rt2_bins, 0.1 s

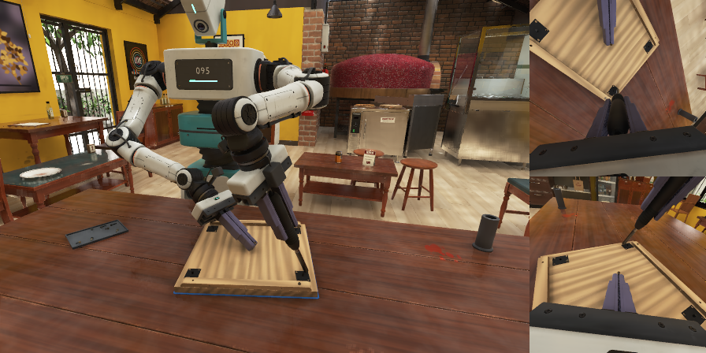R 436 245 32, 29 79 -54, 94 -34 1, 2. L 538 355 148, -27 32 -91, -83 39 39, 30. Base. Camera 1078 443 440, -92 -23 -31, -24 97 1

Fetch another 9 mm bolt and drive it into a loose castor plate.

0 128 128 128 128 128 128 254 127 129 128 124 125 130 255 128 128 128
